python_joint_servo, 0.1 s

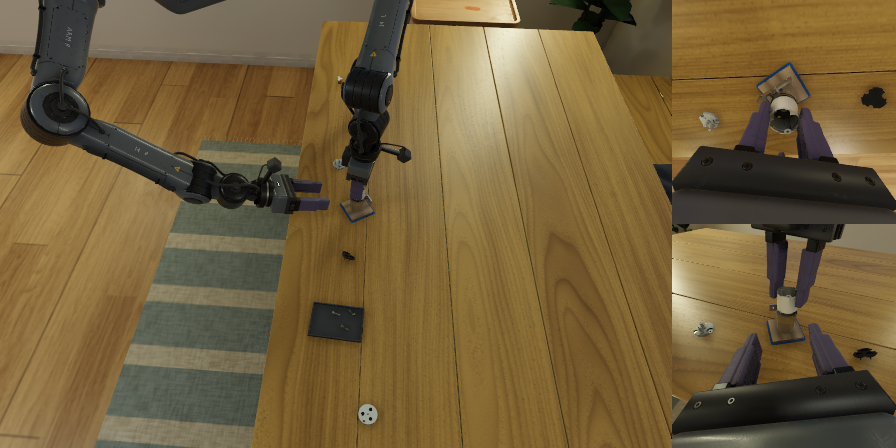R joints 63 38 -117 89 20 12 -130, 504 -19 74, 36 88 -32, 93 -30 23, 60. L joints 85 9 -112 66 -67 8 6, 545 67 85, -5 -4 -100, 62 -79 0, 36. Torso joints 752. Base. Camera 1091 -375 918, -48 33 -81, 57 82 0
right.servo_j([1.093, 0.672, -2.043, 1.551, 0.351, 0.202, -2.271])
right.gripper.move(0.060)
left.servo_j([1.492, 0.163, -1.953, 1.147, -1.171, 0.147, 0.111])
left.gripper.move(0.036)
torso.move(0.752)
base.move(0.000, 0.000, 0.000)

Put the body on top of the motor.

right.servo_j([1.087, 0.667, -2.042, 1.541, 0.354, 0.206, -2.272])
left.servo_j([1.485, 0.159, -1.951, 1.137, -1.171, 0.143, 0.105])
left.gripper.move(0.031)
torso.move(0.751)
